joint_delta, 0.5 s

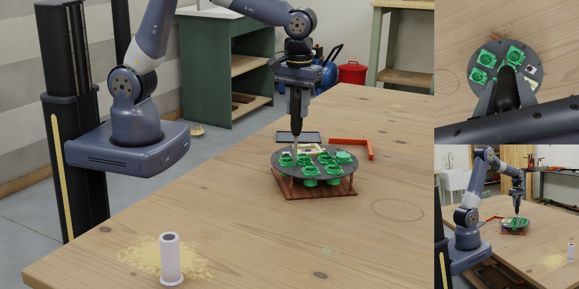R joints -2 32 77 0 70 -73, 536 20 221, 0 0 -100, -97 26 0, 31. Torso joints 467. Base. Camera 859 -1240 652, -37 85 -38, 92 39 -2

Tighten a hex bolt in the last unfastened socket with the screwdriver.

R499503508499488501469 B500500500
